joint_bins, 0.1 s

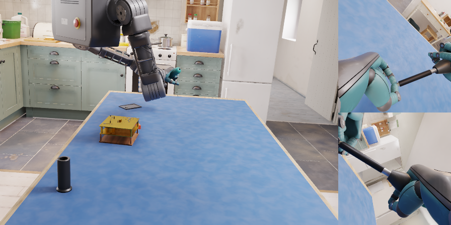R joints 13 13 -51 95 -61 -48 47, 571 -19 185, 76 -28 -58, 64 48 60, 0, tips 13 33 123, 19 38 121, 6 42 76, -10 38 74. L joints 45 40 -69 70 121 -51 12, 517 113 129, -53 -75 -39, -82 34 47, 0, tips 18 -38 106, 19 -51 108, 7 -45 64, -10 -43 56. Torso joints 608. Base. Camera -840 -1349 567, 69 67 -28, 71 -70 6

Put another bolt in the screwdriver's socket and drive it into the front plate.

128 128 128 128 128 128 128 0 128 128 128 128 128 128 128 128 128 128 128 128 125 131 129 133 127 135 128 0 128 128 128 128 128 128 128 128 128 128 128 128 128 128 128 128
